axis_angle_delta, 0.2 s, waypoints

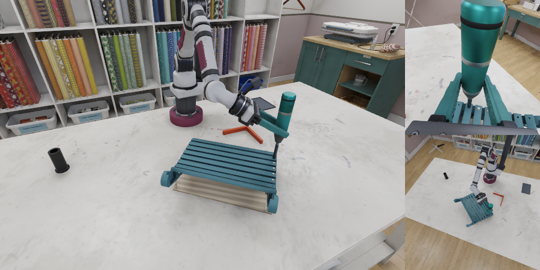R 524 119 208, 49 75 -46, 84 -55 -1, 38. Camera 926 -336 564, -75 35 -56, 42 91 0

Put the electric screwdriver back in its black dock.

position: 0.0 0.0 0.0; rotation: -0.96 -0.25 0.14 0.6; gripper: 0.0
